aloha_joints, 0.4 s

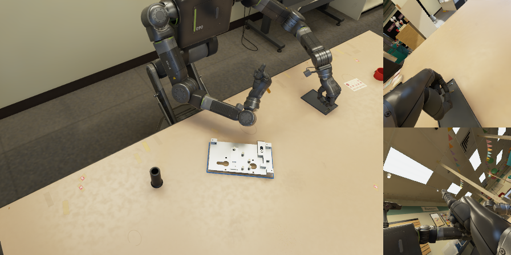R joints 37 -1 -32 61 149 -94 -15, 374 44 257, -87 29 40, 48 64 60, 0, tips 67 94 79, 22 36 73, 5 31 69, -11 27 64, -28 39 74. L joints 41 49 -42 87 41 -58 29, 566 348 24, 0 0 -100, -100 -2 0, 0, tips 18 -38 106, 19 -52 108, 7 -43 69, -10 -41 62, -21 -40 56. Torso joints 272. Base. Camera 1072 -720 1057, -54 35 -77, 54 84 0
[0.712, 0.860, -0.728, 1.520, 0.720, -1.016, 0.511, 0.00, 0.018, -0.038, 0.106, 0.019, -0.052, 0.108, 0.007, -0.043, 0.069, -0.010, -0.041, 0.062, -0.021, -0.040, 0.056, 0.638, -0.021, -0.551, 1.061, 2.595, -1.638, -0.261, 0.00, 0.067, 0.094, 0.079, 0.022, 0.036, 0.073, 0.005, 0.031, 0.069, -0.011, 0.027, 0.064, -0.028, 0.039, 0.074, 0.272, 0.000, 0.000, 0.000]

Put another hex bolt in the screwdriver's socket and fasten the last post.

[0.699, 0.876, -0.712, 1.571, 0.776, -1.032, 0.517, 0.00, 0.018, -0.040, 0.105, 0.020, -0.050, 0.106, 0.007, -0.043, 0.069, -0.010, -0.041, 0.061, -0.021, -0.040, 0.056, 0.639, -0.021, -0.551, 1.062, 2.594, -1.639, -0.263, 0.00, 0.064, 0.096, 0.080, 0.022, 0.036, 0.069, 0.005, 0.034, 0.062, -0.012, 0.029, 0.059, -0.028, 0.039, 0.071, 0.272, 0.000, 0.000, 0.000]
